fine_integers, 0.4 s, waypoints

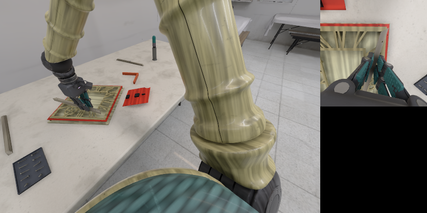R 678 -1 845, 0 0 -100, -57 82 0, 12. Base. Head -37 45. Camera 116 -49 1263, 57 -42 -71, -60 -80 0
67830,-133,84455,-9355,29972,59,1192,0,0,0,-6388,7845

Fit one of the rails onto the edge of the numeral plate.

63708,1617,83513,-13172,28478,10,14,2,1,0,-6388,7845
